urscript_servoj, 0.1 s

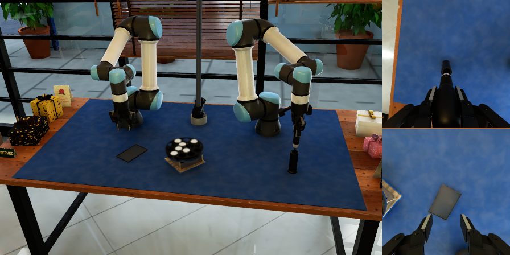R joints -3 -13 125 112 90 -3, 434 -305 950, 1 0 -100, 0 -100 0, 52. L joints -36 -12 118 106 92 -111, 449 545 994, -2 2 -100, -97 -26 2, 34. Camera 2000 385 1867, -85 -19 -49, -19 98 -4
servoj([-0.0529, -0.2308, 2.1834, 1.9564, 1.5707, -0.0537]) # right
rq_move(99) # right
servoj([-0.6333, -0.2136, 2.0549, 1.8460, 1.6007, -1.9446]) # left
rq_move(154) # left

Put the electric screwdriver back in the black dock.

servoj([-0.6316, -0.1972, 2.1123, 1.9247, 1.6010, -1.9433]) # left
rq_move(183) # left
